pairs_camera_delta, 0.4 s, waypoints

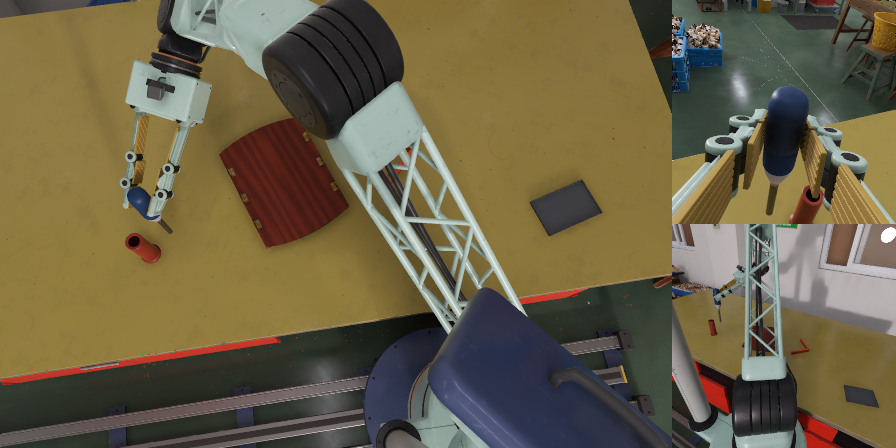R -358 -46 991, -29 94 18, -95 -31 9, 35. Base. Camera 1235, -1 -30 -95

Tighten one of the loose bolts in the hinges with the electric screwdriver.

position x=+134 y=-15 z=+56 rotation rx=+0.9 ry=+3.5 rz=+7.2 grip=-10 | base forward=+0 left=+0 turn_left=+0.0
